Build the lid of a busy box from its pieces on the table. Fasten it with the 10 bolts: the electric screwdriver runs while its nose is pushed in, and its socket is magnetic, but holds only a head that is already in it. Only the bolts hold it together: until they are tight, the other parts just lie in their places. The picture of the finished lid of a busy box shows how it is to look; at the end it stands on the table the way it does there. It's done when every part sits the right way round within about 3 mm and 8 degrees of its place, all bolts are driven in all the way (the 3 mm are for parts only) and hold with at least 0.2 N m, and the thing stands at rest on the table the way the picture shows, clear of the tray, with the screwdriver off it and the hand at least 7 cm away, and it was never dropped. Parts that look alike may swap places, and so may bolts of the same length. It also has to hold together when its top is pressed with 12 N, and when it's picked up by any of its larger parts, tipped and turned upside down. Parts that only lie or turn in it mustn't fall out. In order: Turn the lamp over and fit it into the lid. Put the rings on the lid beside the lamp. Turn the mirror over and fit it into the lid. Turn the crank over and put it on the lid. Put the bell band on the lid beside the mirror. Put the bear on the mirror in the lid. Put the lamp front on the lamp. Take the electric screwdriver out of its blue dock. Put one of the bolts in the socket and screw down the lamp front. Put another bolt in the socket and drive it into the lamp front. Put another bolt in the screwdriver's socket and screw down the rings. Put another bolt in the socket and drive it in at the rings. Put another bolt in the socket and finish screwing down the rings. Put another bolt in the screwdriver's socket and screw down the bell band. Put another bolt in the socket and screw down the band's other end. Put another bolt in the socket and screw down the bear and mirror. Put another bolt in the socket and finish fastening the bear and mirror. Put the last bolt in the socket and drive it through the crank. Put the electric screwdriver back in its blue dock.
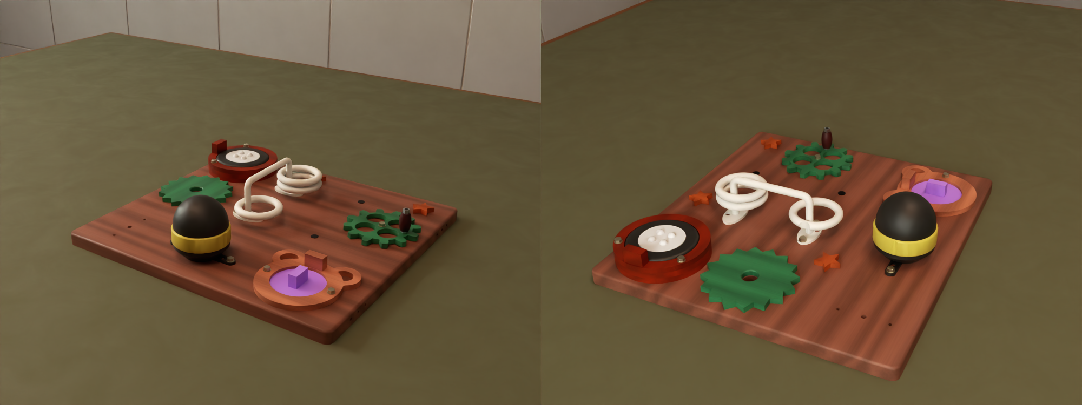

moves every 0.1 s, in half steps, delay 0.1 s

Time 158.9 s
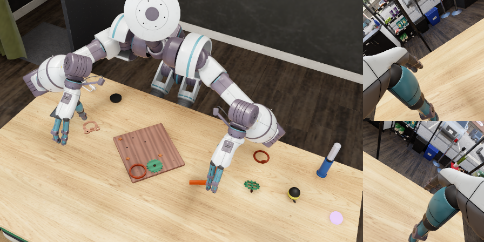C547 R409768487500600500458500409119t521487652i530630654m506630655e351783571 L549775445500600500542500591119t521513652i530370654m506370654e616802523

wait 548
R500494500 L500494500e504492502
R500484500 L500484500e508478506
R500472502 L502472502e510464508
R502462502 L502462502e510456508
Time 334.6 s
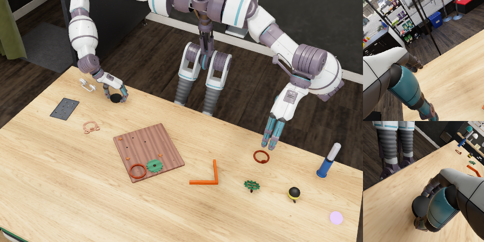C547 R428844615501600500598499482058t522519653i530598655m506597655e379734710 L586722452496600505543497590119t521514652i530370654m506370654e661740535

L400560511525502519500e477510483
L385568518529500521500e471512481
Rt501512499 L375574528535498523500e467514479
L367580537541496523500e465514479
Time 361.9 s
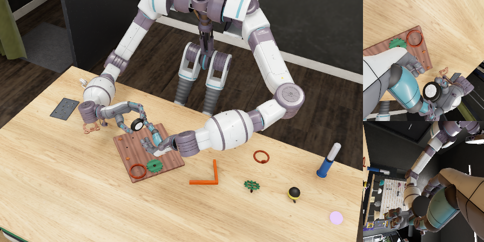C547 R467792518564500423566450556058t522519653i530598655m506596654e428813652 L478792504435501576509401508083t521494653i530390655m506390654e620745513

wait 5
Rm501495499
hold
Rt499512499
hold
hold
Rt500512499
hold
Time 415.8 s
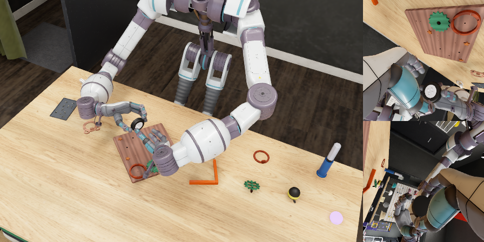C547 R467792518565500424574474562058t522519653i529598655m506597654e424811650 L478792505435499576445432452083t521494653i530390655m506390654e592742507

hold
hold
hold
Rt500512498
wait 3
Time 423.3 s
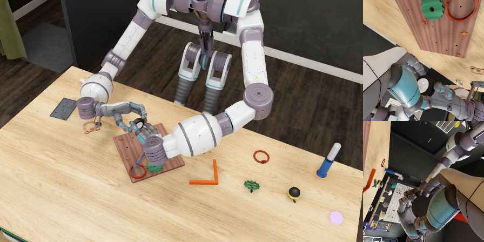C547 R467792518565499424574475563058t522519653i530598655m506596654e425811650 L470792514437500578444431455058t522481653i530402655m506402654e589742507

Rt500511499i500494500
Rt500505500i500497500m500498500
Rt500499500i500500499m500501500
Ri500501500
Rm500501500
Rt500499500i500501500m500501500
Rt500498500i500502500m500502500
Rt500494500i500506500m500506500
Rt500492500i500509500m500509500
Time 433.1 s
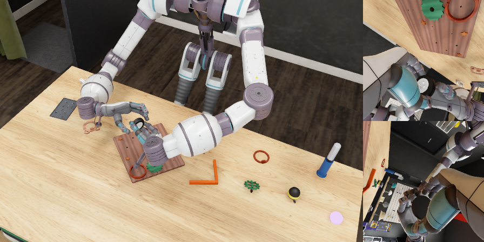C547 R467792518565499424574475563082t522507653i530609655m506609654e425811650 L470792514437500578444431454058t521481653i529402654m506402654e589742507

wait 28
Lt500493499
hold
Li500505500
hold
hold
hold
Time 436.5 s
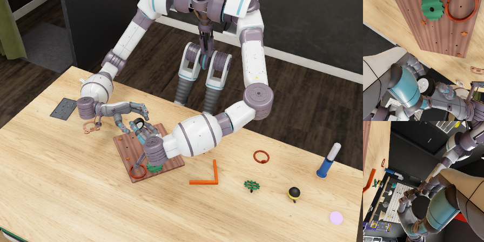C547 R467792518565499424574475563082t522507653i530609655m506609654e425811650 L470792514437500578444431454058t521481653i529402654m506402654e589742507

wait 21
R498500502 L502500498
R494500506 L506500492
R485498516 L513502484
R477498525 L517502477498502500500
R469500535e481492533 L515506473492506496500
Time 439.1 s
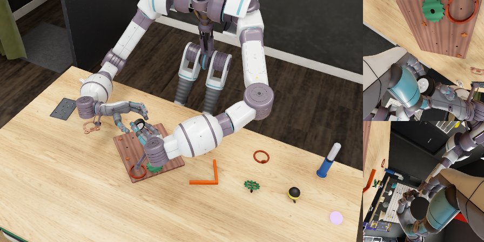C547 R466792520565499424574475563082t522507653i530609655m506609654e424811651 L471792513437500578444431454058t521481653i529402654m506402654e589742507

R463502543502500500500 L509510474484510491500
R456502545504504500500 L499518478476514489500
R453502542506510500500 L493524480470516487500
R449506536510518502500t500504500i500496500m500496500e480488565 L491526482469518485500e452460492
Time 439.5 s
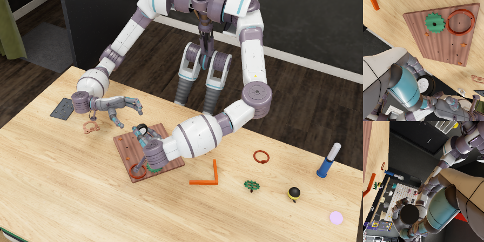C547 R457792529563501422575474561082t522507653i530609655m506609654e420809663 L473796507443513581437429468058t521481653i529402654m506402654e583737506

R441510530516524505500t500507500i500493500m500493500 L495528482467518485500
R437512526518530505500t500510500i500490500m500490500 L493528482467520485500t499492500
R437514524520532505500t499511500i500490500m500489500 L491528482467520485500
R437514524520532505500t499510500i500489500m500489500e479474577 L489524482467518485500
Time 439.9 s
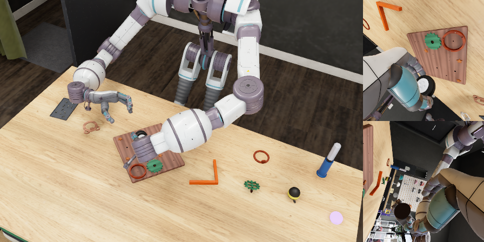C547 R444795534548512413585470543065t522515654i530600655m506600654e416806678 L473803503457537582427432492058t521481653i529402654m506402654e573730505

R435512524520534505500t500509500i500489500m500489500 L491526484467518485500t500492499
R437514522520534505500t500509500i500495500m500495500 L492526486467518485500
R437514520520534505500t500508500i500495500m500495500e480466565 L492526488464518487500
R437514518520532505500t500503500i500496500m500496500 L492524488464518489500
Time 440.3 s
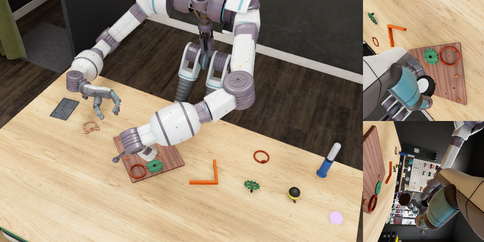C547 R430798538526527407593469517042t521527654i530589655m506589654e411800692 L472809499472559576421441517058t520481653i529402654m506402654e565725506

R437514518520532505500i500498500m500499500 L490524490464518489500t501493499
R437514518520534505500t500505499i500496500m500498500e472454555 L492526492466518491500
R435512518520534505500t501509498i500494499m500497499 L492522492466518493500e472470503
R435512518520534505500t501511498i500493499m500496499 L494522492464516493500
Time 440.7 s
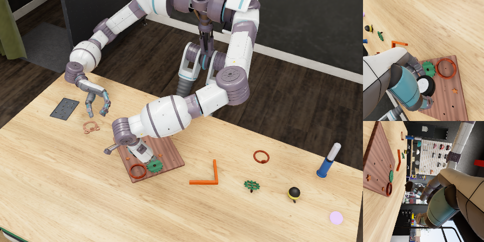C547 R416802542503541409595471490033t521532653i530584655m506586654e405790703 L471815496486577562422453540058t521481653i529402654m506402654e559720506

R435512516520534507500t500497500i500502500m500500501 L494520494464518495500
R437514514520532507500m500502501e449418532 L496522496464518495500
R440516512522532505500t499493501 L496522496464518497500
R440518512522534505500 L496520498464518499500
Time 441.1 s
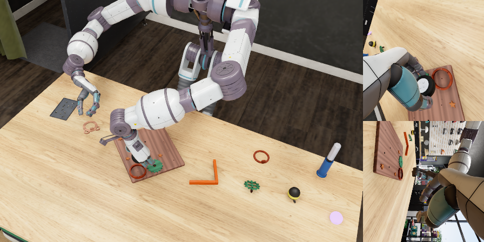C547 R402805545481553417591478465032t522532653i530584654m506585655e395774709 L470820494496590543426468560058t521481653i529402654m506402654e555715507

R438514512520534505500i500501500 L496520500466518501500
R439512518520532505500e454404502 L498518500466518501500
R443512522520532503500 L500520502468518501500
R449512528520532501500 L498524502470516501500e494516502
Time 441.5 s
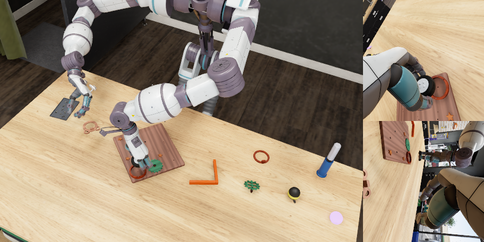C547 R389808549462563433581487442035t521531653i530585654m506586655e386756710 L470824492500598520435485574058t521481653i529402654m506402654e552712508

R455514532520534499500 L498532502472514499500e500542500
R461510537518534497500 L500534500476512499500e504554500
R469506541516534495500 L498534498482508501500
R476508549516534491500 L500536498
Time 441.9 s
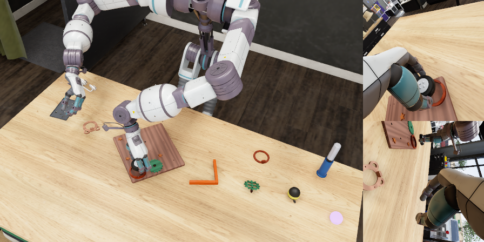C547 R379811556450571451565495424035t521530653i530585654m506586655e390760714 L469830492501600502443499582058t521481653i529402654m506402654e553720508

R482508555516534489500 L500534500496502500500
R486506562514534486500e533534529 L500524500e500524502
R494504566513534484500 L500518500500500500500e506528502
R498508570513536482500 L500510500
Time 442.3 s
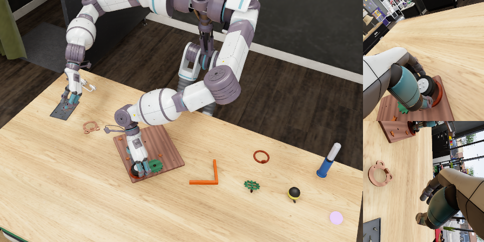C547 R376812569448580471545498411035t521530653i530585654m506586655e396766720 L469837491501600499444501583058t521481653i529402654m506402654e552726509

R500504570513536482500
R500508572515534482500
R497508574513534482500
R496506572513534482500
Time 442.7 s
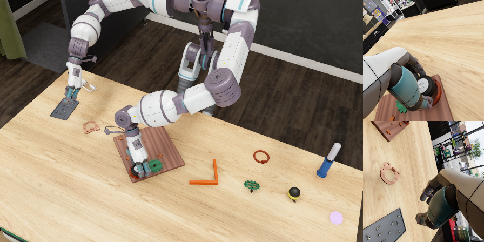C547 R376814584453588490523501403035t521530653i530585654m506586655e402769727 L469837491501600499444501583058t521481653i529402654m506402654e552727509

R498506572515534482500
R498504572515534482500
R500508572513534482500
R500508572513534482500
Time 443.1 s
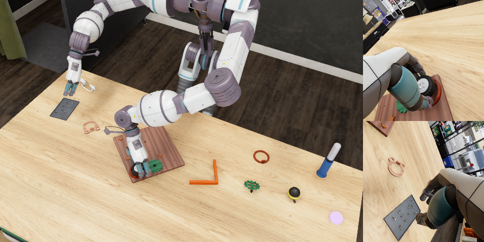C547 R375815599464593507500507400035t521530653i530585654m506586655e409772733 L469837491501600499444501583058t521481653i529402654m506402654e552727509

R500508572515534482500
R500508572515532480500
R500510572513532480500
R500514570513534480500
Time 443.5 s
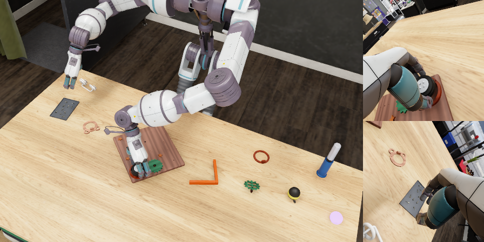C547 R375816614480596521478516404035t521530653i530585654m506586655e414773738 L469837491501600499444501583058t521481653i529402654m506402654e552727509

R500516568513534482500
R498520564513534480500
R496526560511534480500
R494534550507532480500
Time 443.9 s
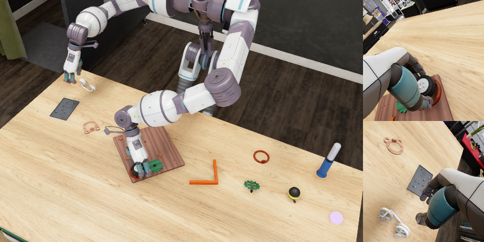C547 R376819626496595529461526412035t521530653i530585654m506586655e419775741 L469837491501600499444501583058t521481653i529402654m506402654e552727509

R495542538505528482500
R495542528502526486500
R499540520500522488500
R502530514500514492500
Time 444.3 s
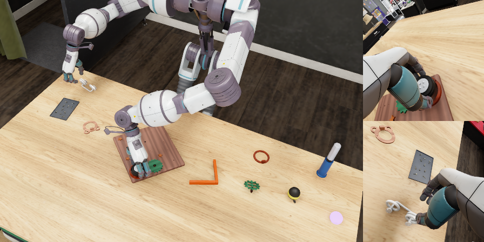C547 R375827635514594531447534422035t521531653i530585654m506586655e424779742 L469837491501600499444501583058t521481653i529402654m506402654e552727509

R500520508500508496500
R498510504500504498500
hold
hold
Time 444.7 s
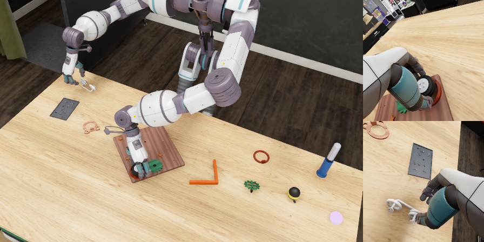C547 R375832637521593530443536427035t521530653i530585654m506586655e426781743 L469837491501600499444501583058t521481653i529402654m506402654e552727509

hold
Lt501492500
hold
hold
hold
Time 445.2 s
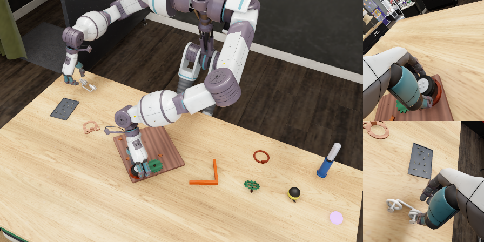C547 R375831637521593530443536426035t521530653i530585654m506586655e426781743 L469837491501600499444501583058t521481654i529402654m506402654e552727509

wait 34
Lt500492499
hold
hold
hold
hold
hold
hold
hold
hold
hold
hold
hold
hold
hold
hold
hold
hold
hold
L500502502
L500504502500502496500
L498506504502502494500
L494508508504504492500
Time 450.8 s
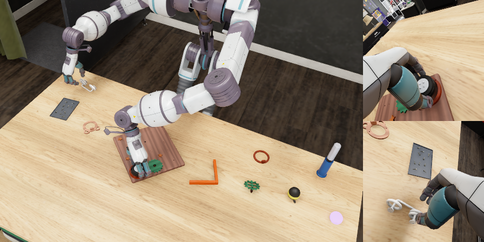C547 R376831637521593530443536426035t521530653i530585654m506586655e426781743 L469838492503600500444502583058t521481653i529402655m506402654e551727509

R500500500 L494508506504502492500
L496504502502502494500
L496500498500500496500
L496500498500500498500
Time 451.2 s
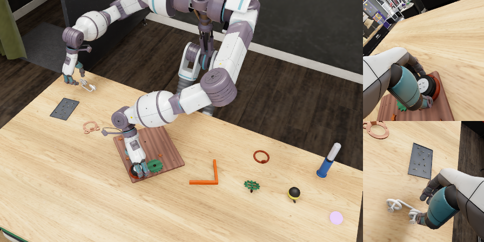C547 R376831637521593530443536426035t521530653i530585654m506586655e426781743 L468839493507600502445502584058t521481653i529402655m506402654e548728510

L498502500500500502500
L500500502498500506500t501493499e518514495
L502500502496500510500e530520493
L504500502496500512500e534522493
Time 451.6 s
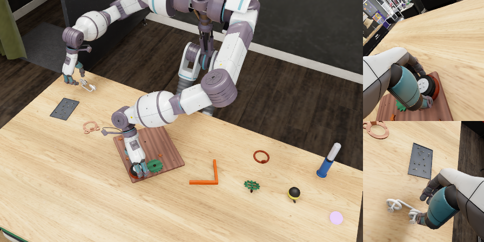C547 R375832637521593530443536426035t521530653i530585654m506586655e426782743 L468839493505600501445502584058t521481653i529402654m506402654e549729510

L504498500496500510500t500492499
hold
L500500500
hold
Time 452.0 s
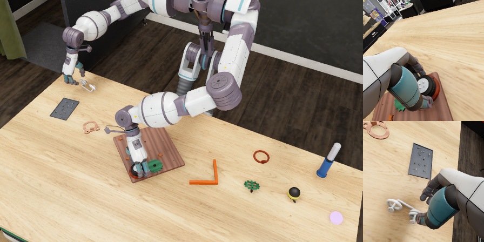C547 R376831637521593530443536426035t521530653i530585654m506586655e426782743 L468839493500600499445501584058t521481653i529402654m506402654e554732509

hold
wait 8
Lt500493500
Lt500497500i500502500m500501500
Lt500500499i500499500m500499500
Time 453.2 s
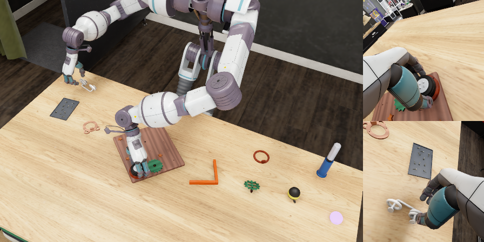C547 R376831637521593530443536426035t521530653i530585654m506586655e426782743 L468839493500600499445501584059t521481653i529402655m506403654e554732509

Lt500500499
Lt500501500i500499500m500499500
Li500499500m500499500
Lt500502500i500498500m500497500
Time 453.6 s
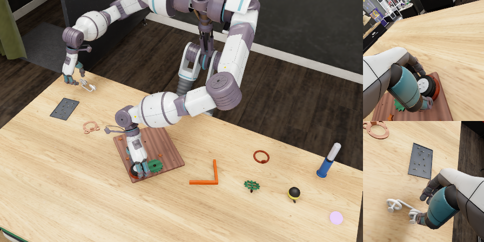C547 R376831637521593530443536426035t521530653i530585654m506586655e426782743 L468839493500600499445501584062t521483653i529400655m506402654e554732509

Lt500504500i500496500m500495500
Li500497500
hold
hold
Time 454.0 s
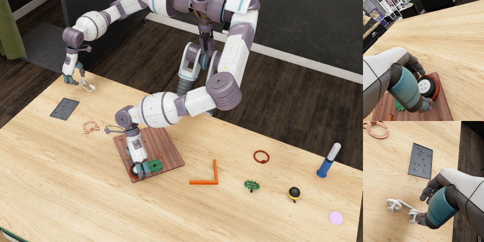C547 R376831637521593530443536426035t521530653i530585654m506586655e426782743 L468839493500600499445501584069t521486653i529397655m506397654e554732509

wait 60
L500496500
L500492500
L500480500
L500472500
L500470500
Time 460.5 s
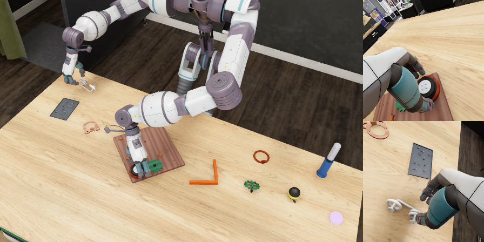C547 R376831637521593530443536426035t521530653i530585654m506586655e426782743 L468836493500600499445501584069t521487653i529397655m506397654e555730509

L500478502
L500488502
hold
hold
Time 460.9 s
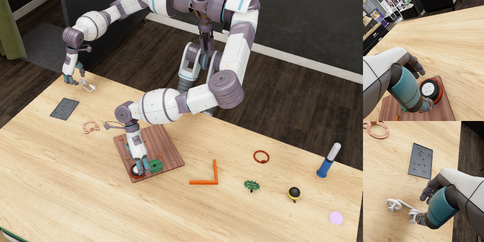C547 R376831637521593530443536426035t521530653i530585654m506586655e426782743 L468832493500600499445501584069t521487653i529397655m506397654e556728508

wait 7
Lt501498500i500502501m500501500
Lt502486495i498512502m500513497
Lt506465476i496527502m501538475
Lt507463458i497534500m502544453
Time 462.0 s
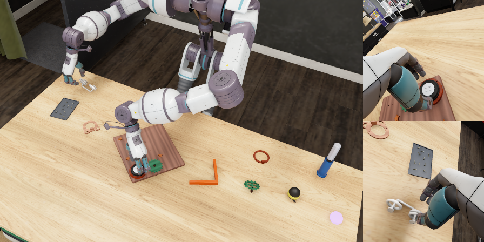C547 R376831637521593530443536426035t521530653i530585654m506586655e426782743 L468832493500600499445501584034t524468646i527410657m506416646e556728508

Lt506476457i499526498m503529449
Lt502494475i499514497m501511472
Lt501499489i500510497m501504490
Lm500500494
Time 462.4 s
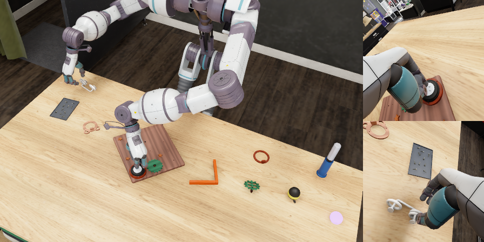C547 R376831637521593530443536426035t521530653i530585654m506586655e426782743 L468832493500600499445501584000t529446605i525439654m508447598e556728508

Li500501500
Lt500499497i500501500
hold
Lt500499497i500501500
hold
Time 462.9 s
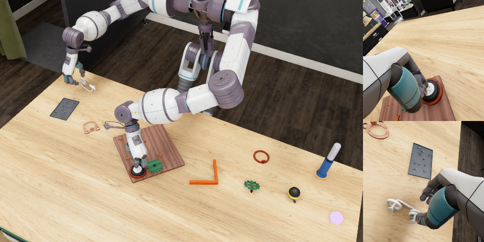C547 R376831637521593530443536426035t521530653i530585654m506586655e426782743 L468832493500600499445501584000t529447602i526440654m508445593e556728508

Lt501498497
hold
Li500501500
hold
Li500501500
L500500502498502500500
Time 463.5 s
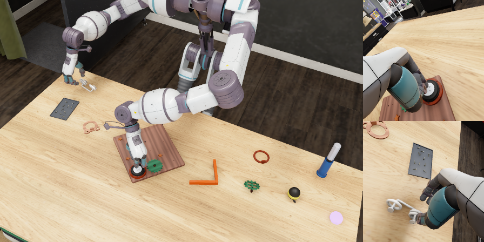C547 R376831637521593530443536426035t521530653i530585654m506586655e426782743 L468832493500600499445501584000t530445600i526440654m508445593e556728508

L502500504498504500500
L506502510494510500500
L511502516488518498500
L515502525484524497500
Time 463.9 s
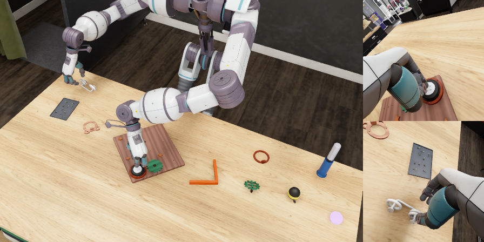C547 R375831637521593530443536426035t521530653i530585654m506586655e426782743 L469832494500600496450504586000t530445600i526441654m508445593e556728508

L517502529482528497500
L517506525486526496500e502486498
L513510518490518498500
L506512508494510498500
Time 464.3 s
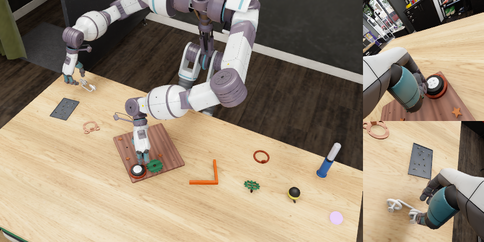C547 R376831637521593530443536426035t521530653i530585654m506586655e426781743 L473833499500599484467515593000t530445600i526441654m508445593e558725507

L502518504
L500514500
L500510500
L500506500
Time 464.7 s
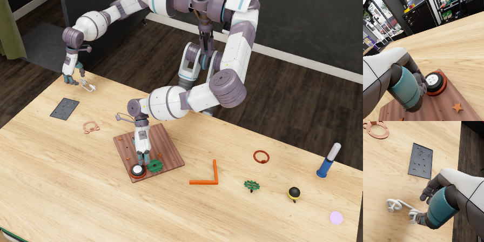C547 R376831637521593530443536426035t521530653i530585654m506586655e426782743 L473836499501599483469517594000t530445600i526441654m508445593e557727508

L502506502
hold
L502506502
L502508502500500500500i500501500
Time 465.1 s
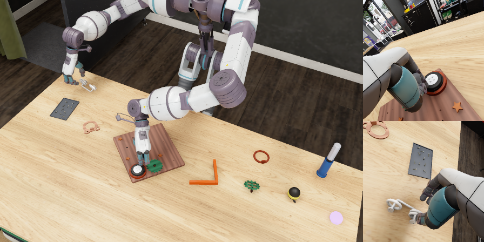C547 R376831637521593530443536426035t521530653i530585654m506586655e426781743 L473836499501598483469517594000t530445600i526441654m508445593e557727508

hold
L502510502
L504510502
hold
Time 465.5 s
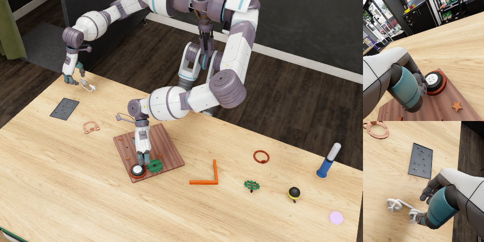C547 R376831637521593530443536426035t521530653i530585654m506586655e426781743 L473836500500598482469517594000t530446600i526440654m508445593e557728508

L504510504
hold
L504508504
L504506502i500501500e496496500
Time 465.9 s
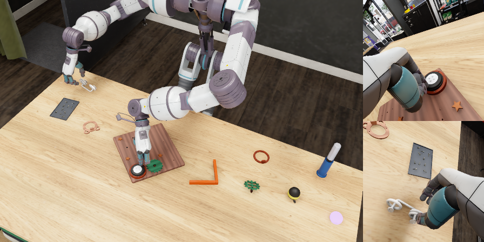C547 R376832637521593530443536426035t521530653i530585654m506586655e426782743 L473836500500598482469517593000t530446600i526440654m508445593e557728508

L502502502
L504496500
L508486496
L512484486
